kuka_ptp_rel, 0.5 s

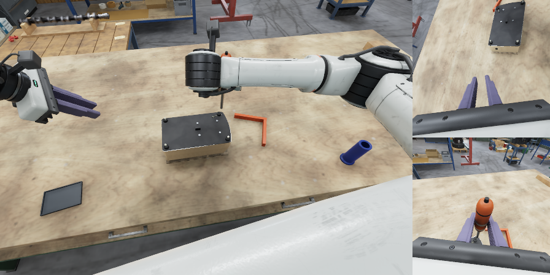R joints 74 30 -83 106 -155 107 100, 584 -207 999, 66 -44 -61, -56 -83 0, 32. L joints 66 49 -62 91 -97 68 135, 589 191 967, 33 -42 -84, -94 -22 -26, 22. Torso joints 397. Base. Head -16 55. Camera 140 -20 1356, 56 -16 -82, -28 -96 0

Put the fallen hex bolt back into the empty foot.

R: PTP_REL {A1 9.45, A2 13.92, A3 -7.68, A4 12.50, A5 7.42, A6 -5.81, A7 1.85}
R: GRIP(0.0)
L: PTP_REL {A1 -0.11, A2 0.03, A3 -0.11, A4 0.01, A5 -0.05, A6 -0.21, A7 -0.03}
SET_torso({t1 1.5})
